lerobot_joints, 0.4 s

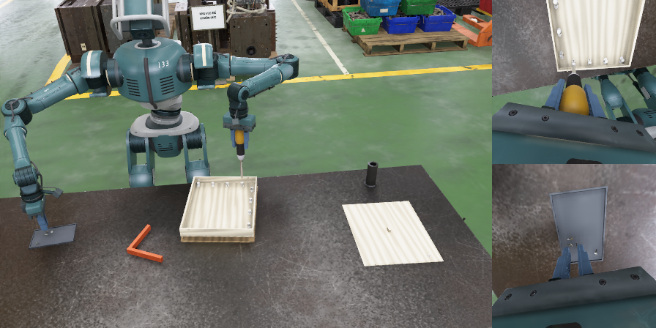R joints 72 57 -94 78 -96 69 -81, 495 -388 45, 0 0 -100, 97 24 0, 14. L joints 77 85 -77 133 -91 89 23, 317 326 209, 2 -1 -100, -41 -91 1, 36. Torso joints 405. Base. Camera 1708 281 1035, -84 4 -55, 7 100 -4
{"right_j1.pos": 71.7, "right_j2.pos": 56.6, "right_j3.pos": -93.5, "right_j4.pos": 77.7, "right_j5.pos": -96.4, "right_j6.pos": 69.3, "right_j7.pos": -81.3, "right_grip.pos": 13, "left_j1.pos": 76.8, "left_j2.pos": 85.2, "left_j3.pos": -77.0, "left_j4.pos": 132.7, "left_j5.pos": -91.3, "left_j6.pos": 89.4, "left_j7.pos": 23.0, "left_grip.pos": 33, "t1.pos": 405.4, "forward.pos": 0.0, "left.pos": 0.0, "turn_left.pos": 0.0}

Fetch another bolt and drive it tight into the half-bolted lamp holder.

{"right_j1.pos": 71.7, "right_j2.pos": 56.6, "right_j3.pos": -93.5, "right_j4.pos": 77.6, "right_j5.pos": -96.4, "right_j6.pos": 69.4, "right_j7.pos": -81.3, "right_grip.pos": 13, "left_j1.pos": 75.8, "left_j2.pos": 85.3, "left_j3.pos": -77.7, "left_j4.pos": 132.9, "left_j5.pos": -92.5, "left_j6.pos": 88.3, "left_j7.pos": 23.0, "left_grip.pos": 0, "t1.pos": 405.5, "forward.pos": 0.0, "left.pos": 0.1, "turn_left.pos": 0.0}
